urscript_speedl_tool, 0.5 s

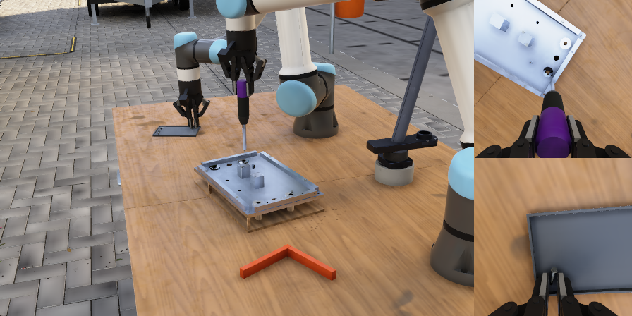R -171 604 1823, 3 100 0, -98 3 19, 9. L 3 384 1440, 0 100 2, -85 -1 52, 31. Camera 1393, -1 38 93, 100 4 0

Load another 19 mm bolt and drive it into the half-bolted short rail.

speedl(in_tool([0.000, 0.004, 0.002, 0.01, 0.00, 0.00]), a=5) # right
rq_move(220) # right
speedl(in_tool([0.004, -0.002, 0.014, 0.00, 0.00, 0.00]), a=5) # left
rq_move(255) # left
